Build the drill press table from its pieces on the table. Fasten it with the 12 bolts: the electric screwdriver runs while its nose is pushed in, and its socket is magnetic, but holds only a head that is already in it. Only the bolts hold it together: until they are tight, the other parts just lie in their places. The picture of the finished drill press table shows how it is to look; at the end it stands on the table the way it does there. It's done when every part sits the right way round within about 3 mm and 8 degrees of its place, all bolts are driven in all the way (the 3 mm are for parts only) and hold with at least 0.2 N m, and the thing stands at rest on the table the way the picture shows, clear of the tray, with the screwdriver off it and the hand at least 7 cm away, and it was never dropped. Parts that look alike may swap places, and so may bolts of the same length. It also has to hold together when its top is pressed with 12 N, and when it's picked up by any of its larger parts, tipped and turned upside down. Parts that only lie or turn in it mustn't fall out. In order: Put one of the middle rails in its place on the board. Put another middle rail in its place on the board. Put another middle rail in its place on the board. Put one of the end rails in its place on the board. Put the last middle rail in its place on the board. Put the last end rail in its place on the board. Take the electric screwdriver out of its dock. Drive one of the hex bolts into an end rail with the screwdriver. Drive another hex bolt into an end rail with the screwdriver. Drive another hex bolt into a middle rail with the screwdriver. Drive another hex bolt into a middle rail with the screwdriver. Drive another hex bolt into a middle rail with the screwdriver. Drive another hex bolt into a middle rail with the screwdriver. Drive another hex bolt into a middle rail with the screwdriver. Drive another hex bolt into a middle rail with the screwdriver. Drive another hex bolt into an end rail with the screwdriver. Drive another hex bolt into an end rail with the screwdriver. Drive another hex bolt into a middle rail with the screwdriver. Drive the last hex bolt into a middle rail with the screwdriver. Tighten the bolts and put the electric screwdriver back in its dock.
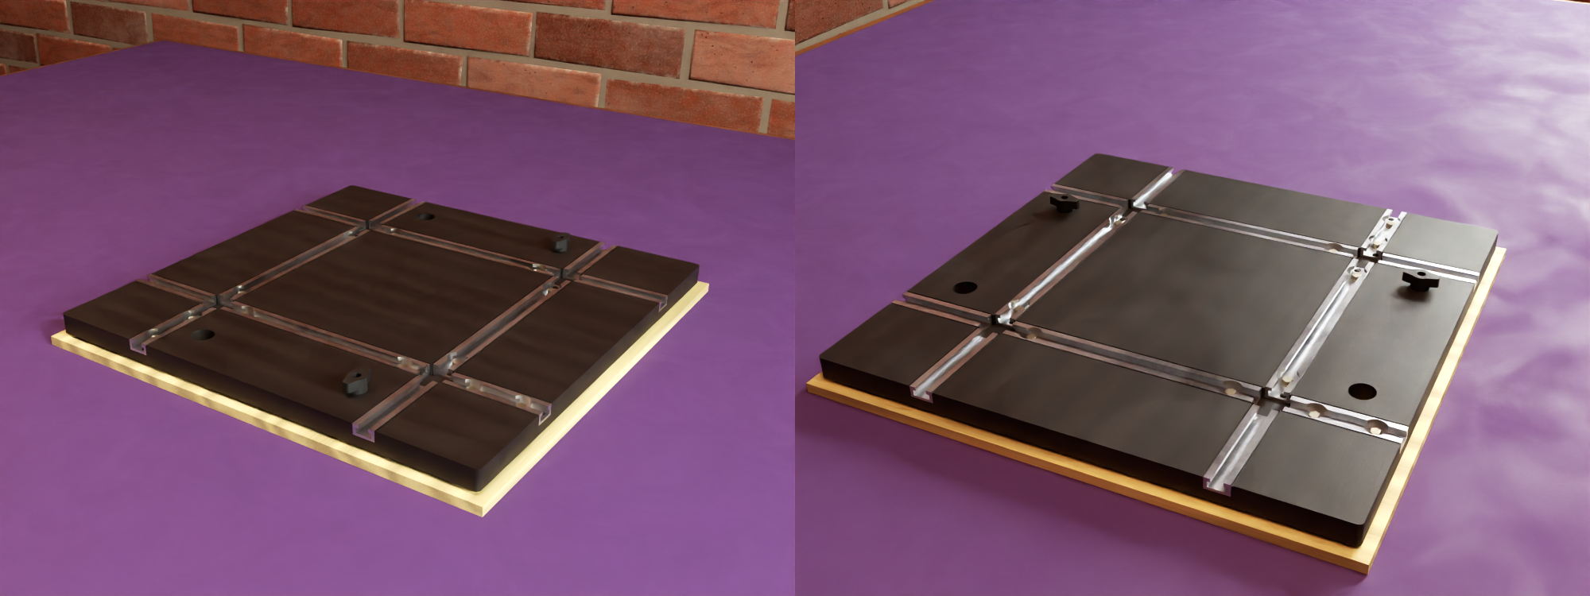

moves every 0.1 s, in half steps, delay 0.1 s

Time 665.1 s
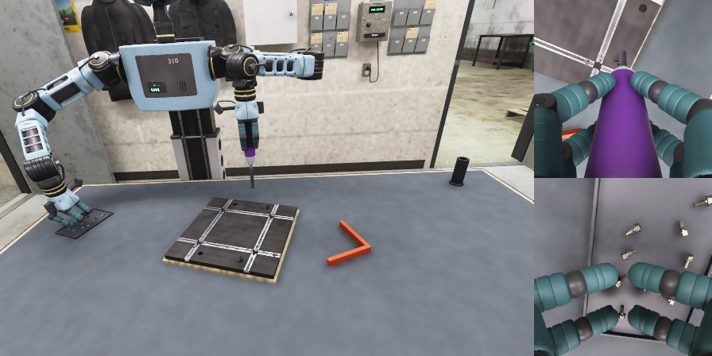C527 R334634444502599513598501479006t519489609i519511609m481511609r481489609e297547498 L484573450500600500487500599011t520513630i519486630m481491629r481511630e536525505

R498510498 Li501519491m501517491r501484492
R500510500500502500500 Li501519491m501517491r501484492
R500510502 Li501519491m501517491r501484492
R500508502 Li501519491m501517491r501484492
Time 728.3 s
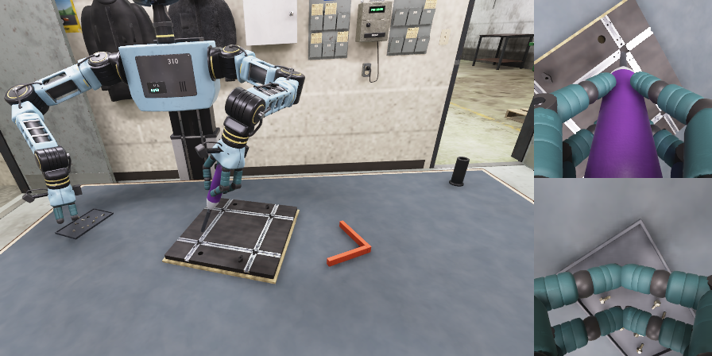C527 R333628439490599492443501582000t519494608i519505607m481505608r481495608e295541496 L462585406457590505439467572010t520513629i519487629m481490629r481511629e515537474

R493498503500540500500 L384530547535456538500
R493498503500540500500 L384534545537458538500
R493498503500542502500 L382536545539462537500
R493496503500542502500 L381538542539464537500
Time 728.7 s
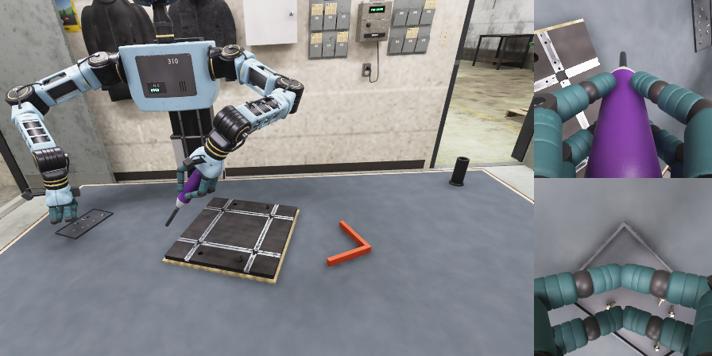C527 R332628439489599494463501593000t519494608i519505607m481505608r481495608e295541496 L442590413438578508433442546010t520513629i519487629m481490629r481511629e514544476

R492496500500540500500 L383540543540466535500e467552503
R492496500500540500500 L383544543540468535500
R494498501500540500500 L383546543540472533500
R493498503500538500500 L385548543540474533500
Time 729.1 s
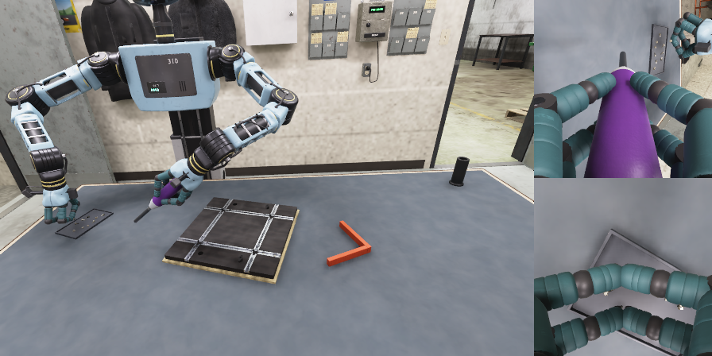C527 R331628439488599497486501599000t519494608i519505607m481505608r481495608e296542495 L422596419422562510440422518010t520513629i519487629m481490629r481511629e509553477

R493498503500534500500 L387548544542476531500
R495498503500526500500 L387550544542478531500
R497498504500520502500 L387550542541482529500e424558511
L392548539537484526500
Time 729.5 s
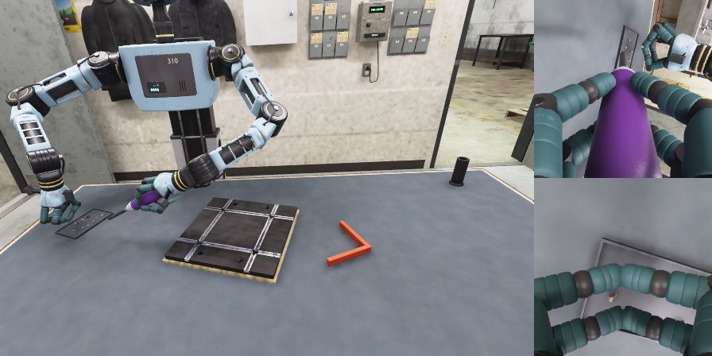C527 R330628439487599500506501600000t519494608i519505607m481505608r481495608e296542495 L403604426411544511455411490010t520513629i519487629m481490629r481511629e500564479

R500498502500506500500 L398544536532488521500
L412536529525490517500
L428526524518494512500
L448518516511496508500
